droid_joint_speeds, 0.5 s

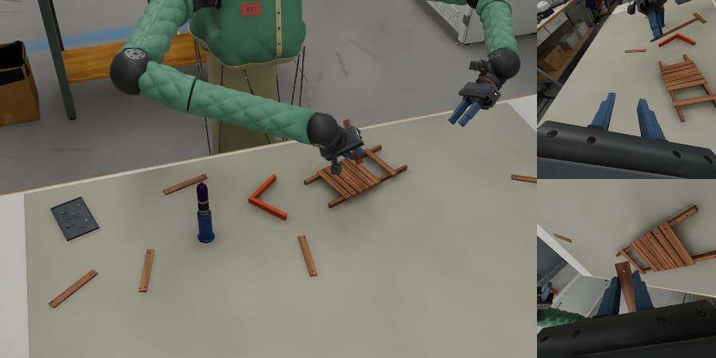R joints 96 29 -105 95 -48 52 59, 753 92 194, -26 63 -73, -28 -77 -57, 20. L joints 62 74 -61 105 125 -50 95, 777 387 263, 35 -77 -53, -88 -8 -47, 36. Torso joints 630. Base. Camera 1988 -552 1357, -70 22 -68, 29 96 1

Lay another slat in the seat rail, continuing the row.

[0.31, -0.24, -0.48, 0.23, -0.81, 0.05, 0.09, 0.85, 0.11, -0.06, -0.08, -0.35, -0.45, -0.58, -0.21, 0.67, -0.002, 0.000, 0.000, 0.000]
